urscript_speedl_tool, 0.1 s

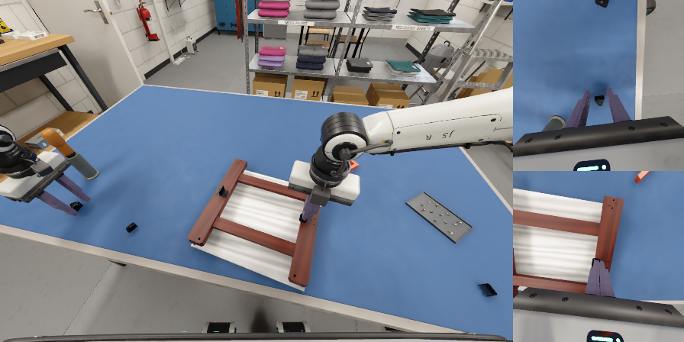R 135 441 234, 0 100 1, 94 0 -34, 0. L -555 498 299, 1 100 0, -15 0 -99, 40. Base. Camera 522, 0 75 66, 100 0 0

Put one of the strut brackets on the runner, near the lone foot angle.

speedl(in_tool([0.000, 0.000, 0.000, 0.00, 0.00, 0.00]), a=5) # right
rq_move(254) # right
speedl(in_tool([0.000, 0.005, 0.005, 0.00, 0.00, 0.00]), a=5) # left
rq_move(175) # left
set_base([0.000, 0.000, 0.00])
